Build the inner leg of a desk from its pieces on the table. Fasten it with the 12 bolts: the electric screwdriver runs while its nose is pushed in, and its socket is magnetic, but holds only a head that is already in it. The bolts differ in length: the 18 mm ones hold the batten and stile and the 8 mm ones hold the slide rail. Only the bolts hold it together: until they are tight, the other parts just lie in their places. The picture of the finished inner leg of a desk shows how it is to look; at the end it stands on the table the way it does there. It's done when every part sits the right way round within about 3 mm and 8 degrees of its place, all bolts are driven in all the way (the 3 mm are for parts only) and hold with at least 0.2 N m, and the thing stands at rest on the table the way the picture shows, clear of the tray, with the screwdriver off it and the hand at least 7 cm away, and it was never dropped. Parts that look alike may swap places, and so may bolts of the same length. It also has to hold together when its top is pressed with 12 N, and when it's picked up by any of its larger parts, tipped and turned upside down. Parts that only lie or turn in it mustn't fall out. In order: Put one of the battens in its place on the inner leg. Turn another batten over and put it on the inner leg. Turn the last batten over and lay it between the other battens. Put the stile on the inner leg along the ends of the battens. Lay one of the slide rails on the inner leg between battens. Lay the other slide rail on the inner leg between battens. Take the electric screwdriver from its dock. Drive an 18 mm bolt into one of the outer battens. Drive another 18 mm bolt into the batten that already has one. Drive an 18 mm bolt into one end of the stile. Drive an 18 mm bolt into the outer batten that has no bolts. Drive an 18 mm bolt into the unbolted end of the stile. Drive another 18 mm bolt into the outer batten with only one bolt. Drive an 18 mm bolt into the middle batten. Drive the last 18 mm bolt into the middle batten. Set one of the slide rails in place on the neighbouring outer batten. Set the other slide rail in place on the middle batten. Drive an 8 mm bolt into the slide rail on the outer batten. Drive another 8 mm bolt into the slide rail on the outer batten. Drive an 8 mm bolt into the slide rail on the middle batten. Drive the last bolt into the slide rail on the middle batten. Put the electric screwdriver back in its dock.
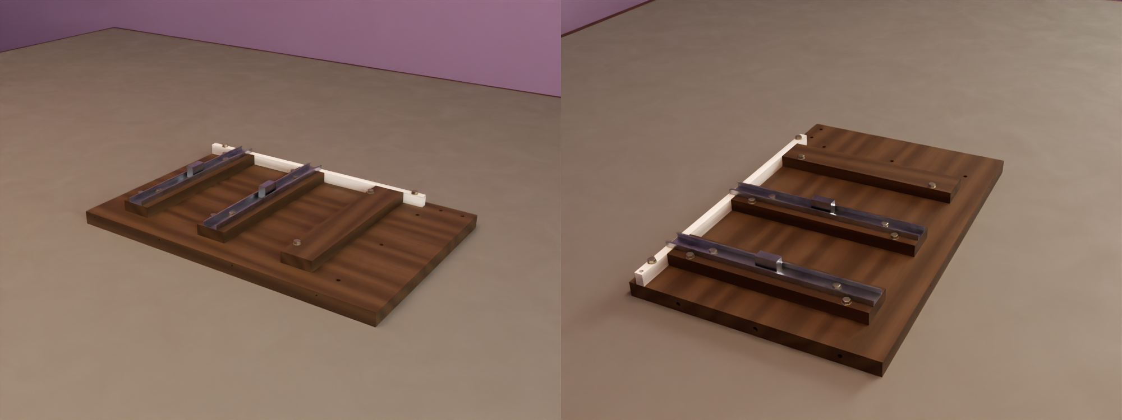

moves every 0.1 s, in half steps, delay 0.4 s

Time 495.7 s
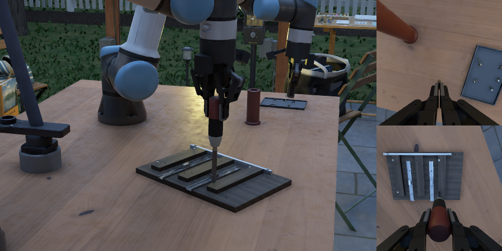C517 R519589560500600500572500431031 L583618706488599491504509599002

L454498409493486518500
L454498407492486517500
L451498406493484518500
R500510500 L450496408493484518500
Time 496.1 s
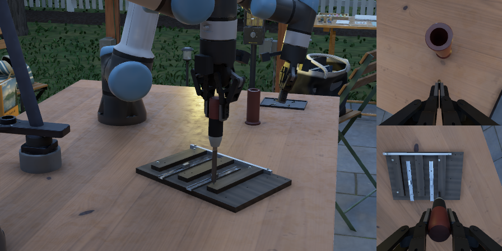C517 R519589560500600500572500431031 L573617686477596485491513599002

L451494410494486518500
R499510498 L453494411495486519500
L455494410495486519500
L456496408495486519500
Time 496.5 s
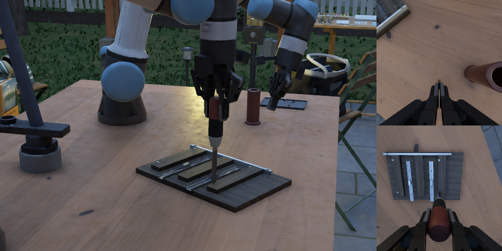C517 R519589560500600500572500431031 L563616666467592478478516596002

R500510500 L455496406495486519500
L455498410495486519500
R499512498 L456498412495486519500
L456500412496486521500
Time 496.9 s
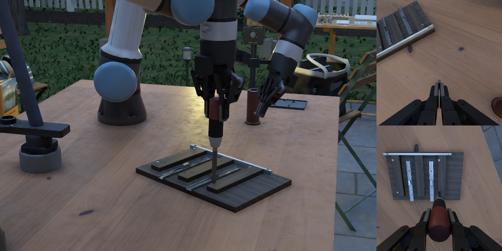C517 R519589560500600500572500431031 L553615646458586471466514593002

L455498410496486521500
R497510499 L453496409496486521500
L453492409498488520500
L456494417497490519500
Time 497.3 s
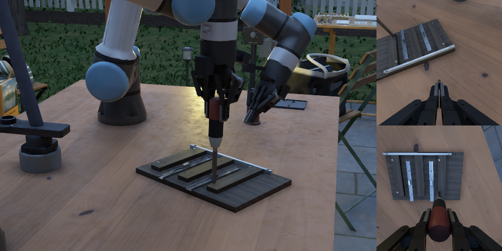C517 R519590560500600500572500431031 L543614627449579465455511589002

L458504427498490516500
R499512498 L462514442498492512500
L469526459
L476534473
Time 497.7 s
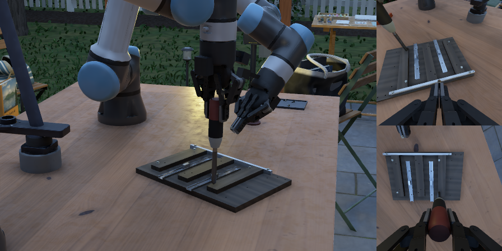C517 R519590560500600500572500431031 L533613607441570459446504584002

L478536479498498501500
L482534484
L485528489
R497510499 L489522494
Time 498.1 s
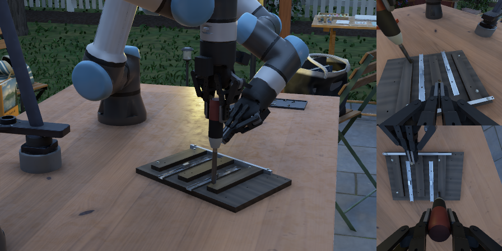C517 R519590560500600500572500431031 L525616594438565456442499582002

L497516497
L500512500
L500508500
hold
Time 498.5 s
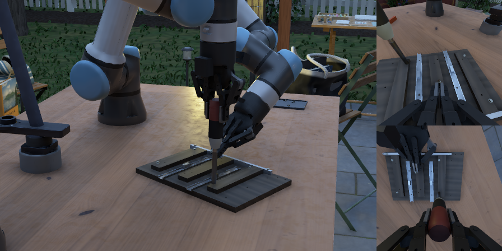C517 R519590560500600501572500431031 L521623590437564456442499581002

hold
hold
hold
hold
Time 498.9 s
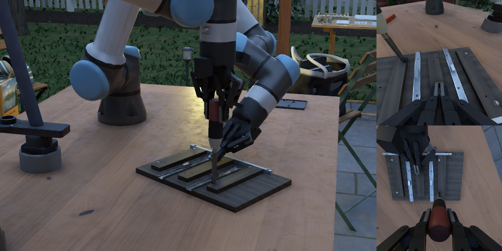C517 R519590560500600501572500431031 L520626590438564455442500581002

hold
R499506498
R499500498
R499496498
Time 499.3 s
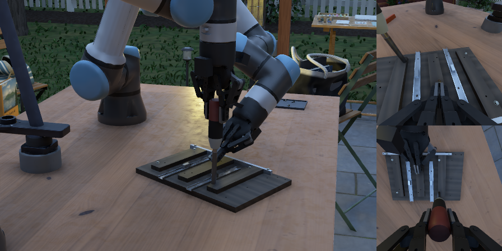C517 R519590560500600501572500431031 L520626590438564455442500581002

R497498499
hold
hold
hold
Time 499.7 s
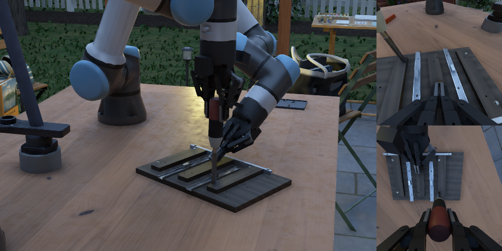C517 R519589560500600501572500431031 L520626590438564455442500581002

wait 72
R499498498
R499492498
R500482500
R502466504
R504454509
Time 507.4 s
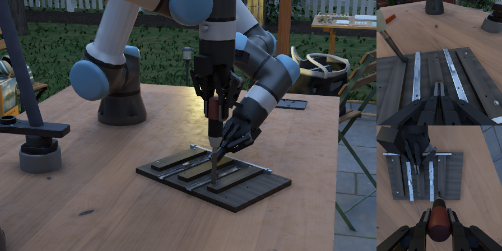C517 R519589560501600501572500431031 L520626590438564455442500581002

R509450520 L499500498
R514456533 L499496498
R520466546 L501486502
R523474553 L505474507
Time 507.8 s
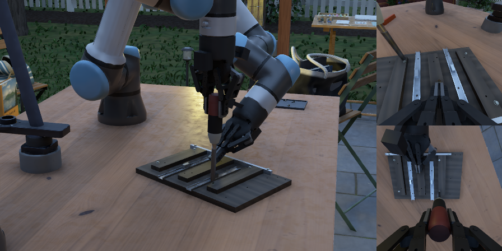C517 R519586560500600500572500431031 L520626590438564455442500581002

R523480560502500499500 L514460512
R523480560 L523450518
R523478560 L539444529499502503500
R526478556 L548450540495502509500
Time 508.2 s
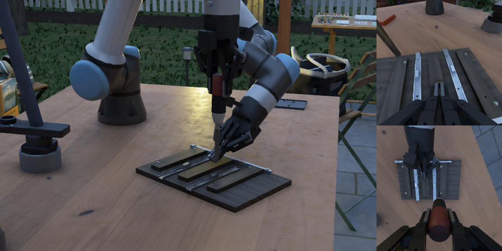C517 R521577567500600500572500431031 L520624590438564455441500581002

R525478559 L554462555488500518500
R526480561502500499500 L555480568482500529500
R524480561 L555498577475502539500
R525480559 L552510580469502544500
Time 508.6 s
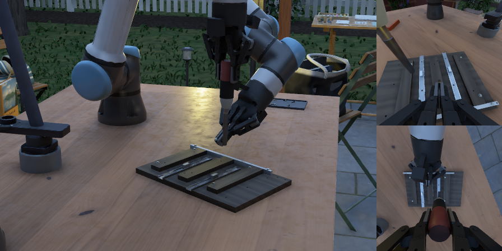C517 R526572579500600500572500431031 L525614594438564455441500581002

R525478559502500499500 L548514575471502543500
R525480559 L538512562475502537500
R524480561 L526510545481502528500
R524482561 L514506527489502515500
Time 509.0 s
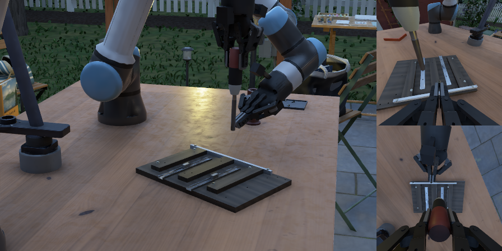C517 R532568593500600501572500431031 L537609608428546448441500581002

R524480561 L506504513495502509500
R524482557502500499500
R521490550 L500500500
R516500543
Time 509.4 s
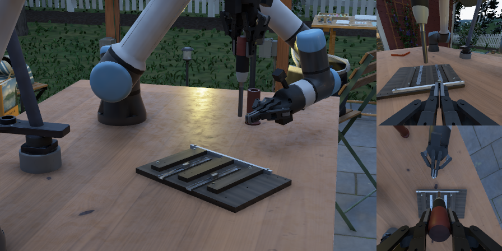C517 R537564606501600501572500431031 L545611622420516442441500581002

R512512528
R506518515
R502516506
R501510502
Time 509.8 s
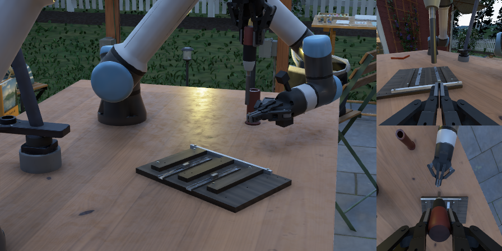C517 R542560618501600502572501431031 L546611623419512442442500581002

hold
R498500501
hold
hold
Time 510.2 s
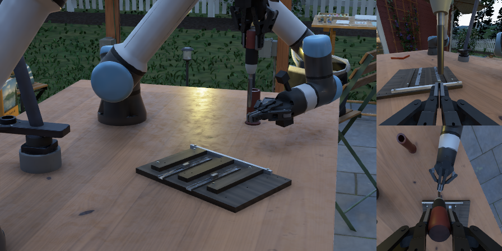C517 R544564622501600502572501431031 L546611623419512442442500581002

hold
R500500500499500498500
hold
R500498500
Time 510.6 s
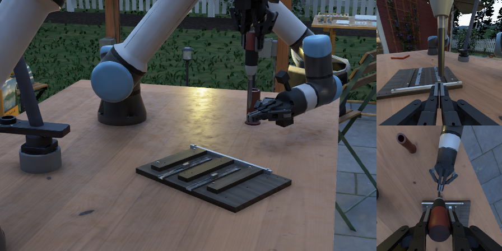C517 R543564623501600502572501431031 L546611623419512442442500581002

hold
hold
hold
hold
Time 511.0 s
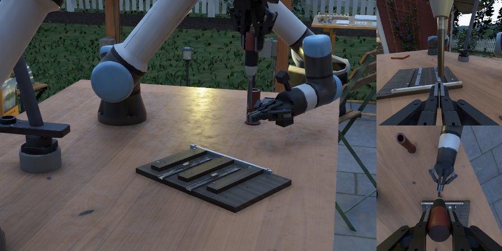C517 R543564623502600502572500431031 L546611623419512442442500581002

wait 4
R501502497
R500506496
R498510496
R497512499
R499514498
R501512497
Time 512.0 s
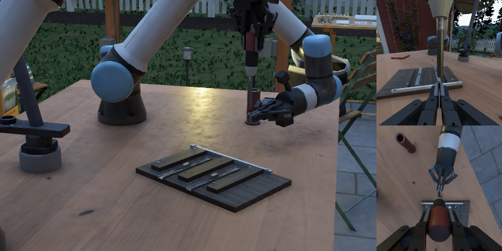C517 R544565622502600502572500431031 L546611623419512442442500581002

R499510498 L500498500
R500514500
R500514500
hold
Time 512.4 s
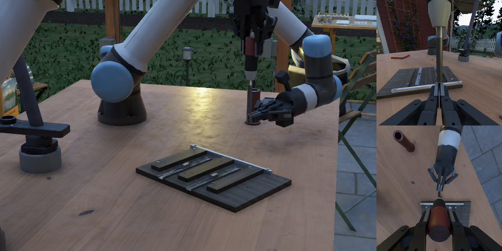C517 R543567622502600502572500431031 L546611623419512442442500581002

hold
hold
hold
R500502500
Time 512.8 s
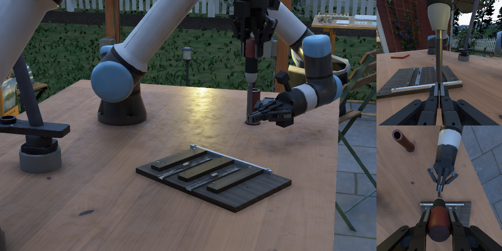C517 R543569622502600502572500431031 L546612623419512442442500581002

R500498500 L500498500500500500500
R498498501
hold
R499500498
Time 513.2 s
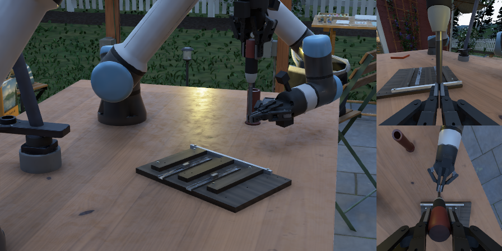C517 R544569622502600502572500431031 L546611623419512442442500581002

hold
hold
hold
L500500500500500500514
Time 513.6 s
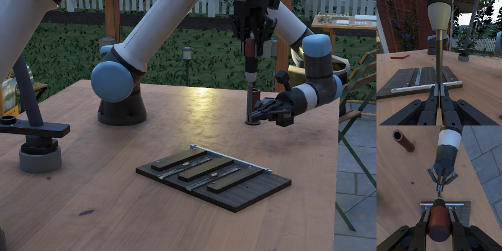C517 R543568622502600502572500431031 L546611623419512442442500581002

L501500502500500500505
hold
L500500500
hold
hold
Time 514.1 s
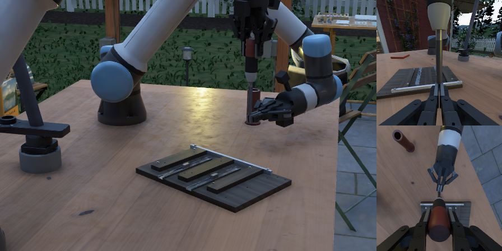C517 R543568621502600502572500431031 L546611623419512442442500581010

R500496500
R501490502
R501482502
R500480500
R500482500
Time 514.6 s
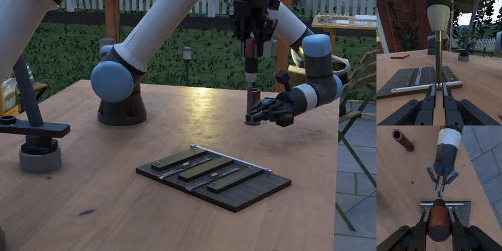C517 R543568621502600502572500431031 L546611623419512442442500581011

hold
R500496500
hold
hold
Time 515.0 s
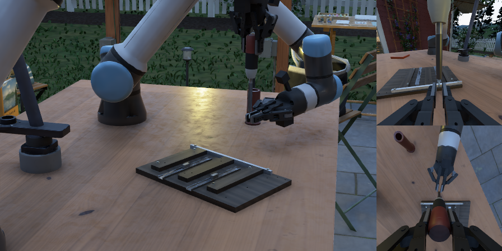C517 R544566622502600502572500431031 L546611623419512442442500581011

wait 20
L503498501
R500496500 L504498505
R492494492 L513498514503500501500
R483496481 L524496525507500501496
R470500465 L530492544519498505500
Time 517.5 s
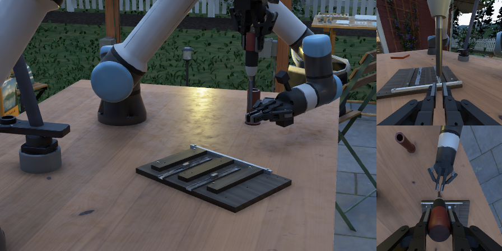C517 R544564622502600502572500431031 L546611623419512442442500581011

R455506450 L532488565539494509500
R445510437 L528488581556490515500
R440514430 L523488590571486518500
R434516426 L521486600580482518500
